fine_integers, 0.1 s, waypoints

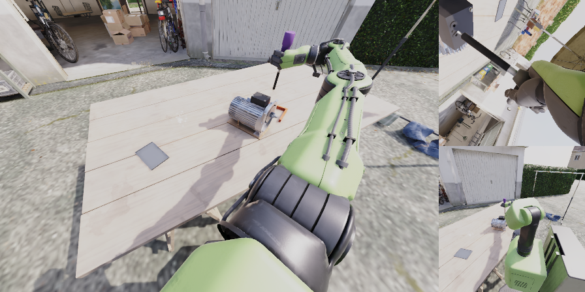R 401 -728 335, 97 -25 -7, 24 96 -12, 0, tips 27 62 118, 17 51 120, 6 38 70, -9 35 64. Base. Head -48 50. Camera 102 -58 569, 43 -48 -77, -74 -67 0
40124,-72797,33542,1111,16493,-2807,0,2685,6248,11823,1737,5093,12049,624,3754,7048,-930,3462,6430,0,0,0,-8376,8710

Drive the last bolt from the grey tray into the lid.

41780,-72298,33007,934,16821,-2844,0,2036,8124,10679,2035,3393,11147,658,3940,6804,-950,3694,5999,2,0,-12,-8221,8783
